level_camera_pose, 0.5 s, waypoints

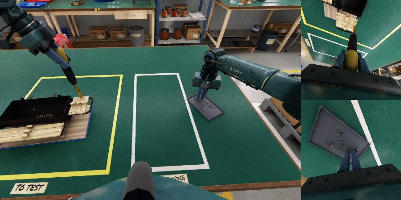R 240 480 503, 0 100 4, -97 -1 23, 9. L -296 265 455, 43 90 10, -22 0 98, 35. Base. Camera 502, 0 71 71, 100 0 0
R560620376500600504403499523009 L426566364543590510478500598035 B500500500

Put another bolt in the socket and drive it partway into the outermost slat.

R560622376500600504403499522009 L426567364543590509478501598000
